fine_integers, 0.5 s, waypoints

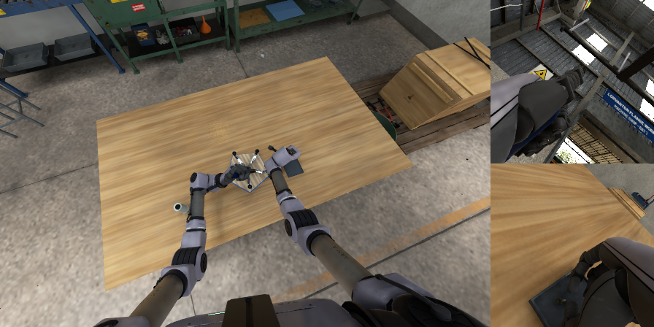R 565 -291 19, 1 0 -100, 58 -81 1, 2, tips 15 34 108, 22 58 109, 5 43 74, -11 40 66, -27 37 59. L 366 -38 306, -61 -72 33, -70 30 -65, 0, tips 66 -94 79, 21 -40 73, 5 -39 72, -11 -36 70, -28 -44 73. Base. Camera 215 -7 890, 36 -4 -93, -12 -99 0
56473,-29076,1875,29869,9583,68,162,1528,3421,10845,2189,5823,10948,500,4343,7402,-1133,4032,6604,-2699,3736,5950,36610,-3800,30643,734,-13579,13934,0,6603,-9443,7940,2126,-4046,7318,500,-3884,7249,-1082,-3575,7048,-2808,-4378,7279,0,0,0

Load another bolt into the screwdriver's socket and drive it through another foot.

56690,-29095,598,29808,9766,68,155,1533,3426,10844,2216,5826,10946,500,4315,7365,-1156,4035,6561,-2728,3730,5959,36632,-3812,30697,705,-13632,13936,0,6427,-9536,7947,2134,-4162,6961,500,-4064,6718,-1087,-3798,6558,-2823,-4355,7132,-6,-20,0
